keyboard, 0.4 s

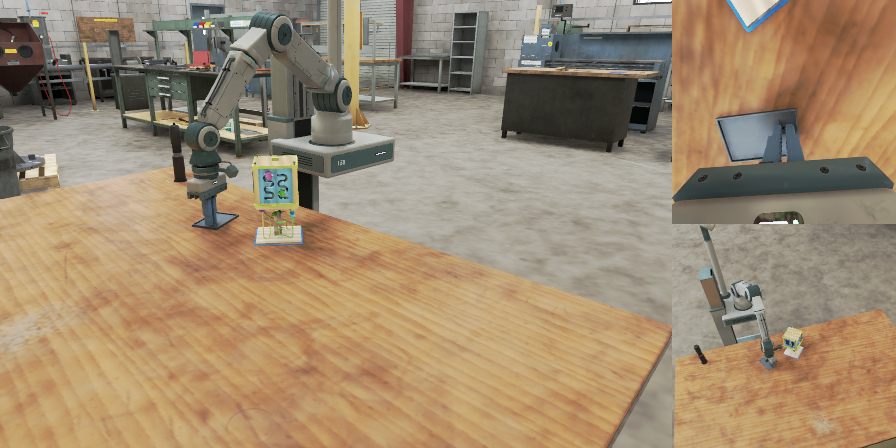R -339 453 1245, 0 100 0, -38 0 -92, 6. Base. Camera 1231, 0 35 94, 100 0 0

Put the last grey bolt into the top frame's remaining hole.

> d14 r51 i4 e4 j4 x1
